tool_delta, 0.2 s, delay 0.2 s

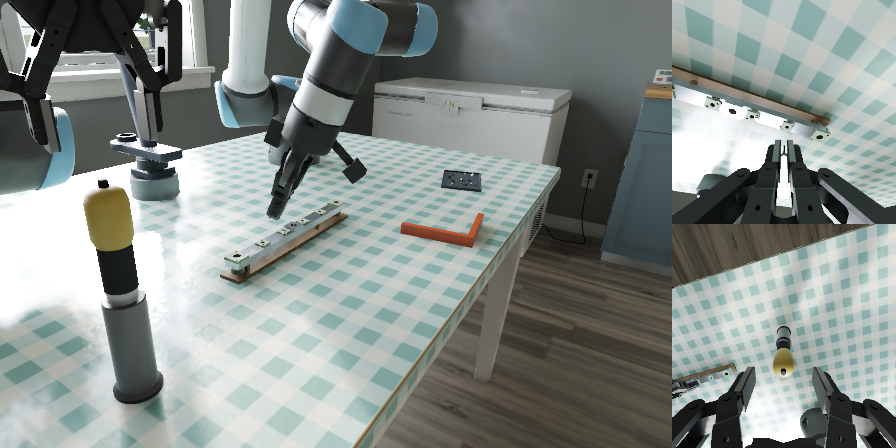R -176 65 345, 0 100 0, -75 0 -67, 63. L -78 239 645, -38 92 9, -16 3 -99, 6. Camera 342, 1 39 92, 100 -3 0

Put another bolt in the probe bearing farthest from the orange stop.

R500500500500500500500 L503512527498498504494
